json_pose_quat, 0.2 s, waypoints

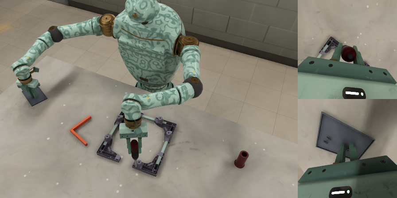R 572 -513 15, 0 0 -100, -25 97 0, 13. L 718 242 177, 38 22 -90, 50 -87 0, 32. Base. Camera 1201 548 1134, -60 -30 -74, -44 90 0
{"right": {"position": [0.572, -0.513, 0.015], "rotation": [0.000, 0.125, -0.992, -0.001], "gripper": 0.013}, "left": {"position": [0.718, 0.242, 0.177], "rotation": [0.057, -0.941, -0.252, -0.216], "gripper": 0.032}, "base": [0.000, 0.000, 0.000]}

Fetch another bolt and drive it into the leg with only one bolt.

{"right": {"position": [0.571, -0.513, 0.014], "rotation": [0.001, 0.125, -0.992, -0.002]}, "left": {"position": [0.718, 0.242, 0.178], "gripper": 0.022}}
